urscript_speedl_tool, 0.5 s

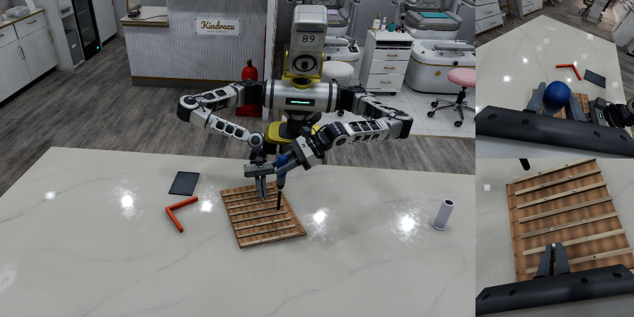R 97 896 1066, 13 84 -53, -97 -1 -24, 6. L 129 675 935, -84 52 -12, -15 -1 99, 34. Base. Camera 940, 0 57 82, 100 0 0

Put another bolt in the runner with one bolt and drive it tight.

speedl(in_tool([-0.006, 0.000, 0.009, 0.00, 0.00, 0.00]), a=5) # right
rq_move(255) # right
speedl(in_tool([0.000, 0.000, 0.000, 0.00, 0.00, 0.00]), a=5) # left
rq_move(254) # left
set_base([0.000, 0.000, 0.000])
